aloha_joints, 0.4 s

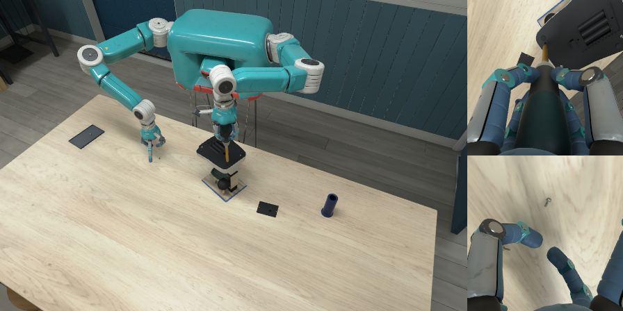R joints 77 54 -100 114 -105 61 -28, 376 -216 64, 0 0 -100, 30 -95 0, 12, tips 0 -13 111, 96 0 108, 0 13 111, -96 0 109. L joints 95 48 -68 85 -79 100 -52, 501 175 358, 1 1 -100, -34 -94 -1, 22, tips 0 17 123, 16 0 123, 0 -19 122, -18 0 122. Torso joints 469. Base. Camera 1212 430 1079, -64 -21 -74, -29 96 -1
[1.656, 0.846, -1.186, 1.484, -1.381, 1.741, -0.913, 0.18, 0.000, 0.017, 0.123, 0.016, 0.000, 0.123, 0.000, -0.019, 0.122, -0.018, 0.000, 0.122, 1.342, 0.946, -1.745, 1.994, -1.829, 1.069, -0.494, 0.10, 0.000, -0.013, 0.111, 0.096, 0.000, 0.108, 0.000, 0.013, 0.111, -0.096, 0.000, 0.109, 0.469, 0.000, 0.000, 0.000]

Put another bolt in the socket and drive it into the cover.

[1.659, 0.847, -1.185, 1.485, -1.380, 1.743, -0.912, 0.06, 0.000, -0.006, 0.109, -0.016, -0.006, 0.100, 0.001, 0.013, 0.100, 0.011, -0.006, 0.103, 1.328, 0.869, -1.787, 1.919, -1.857, 1.026, -0.868, 0.09, 0.000, -0.013, 0.111, 0.096, 0.000, 0.108, 0.000, 0.012, 0.111, -0.096, 0.000, 0.109, 0.469, 0.000, 0.000, 0.000]
